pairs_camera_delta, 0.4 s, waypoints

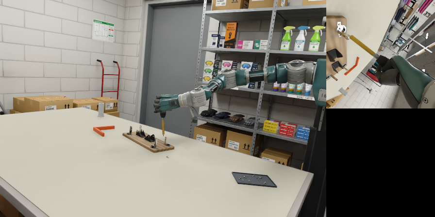R -37 -8 1239, -63 1 78, -75 23 -62, 0, tips 35 64 103, 20 38 67, 6 36 68, -9 33 63, -22 32 60. Base. Camera 420, 9 -98 -18

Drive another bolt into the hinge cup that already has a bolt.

position x=-38 y=+4 z=+46 rotation rx=-7.9 ry=+5.0 rz=+2.5 thumb thumb_x=-1 thumb_y=+1 thumb_z=-1 index index_x=+1 index_y=+8 index_z=-12 middle middle_x=+0 middle_y=+8 middle_z=-6 ring ring_x=-1 ring_y=+11 ring_z=-9 little little_x=+0 little_y=+8 little_z=-11 | base forward=+0 left=+0 turn_left=+0.0
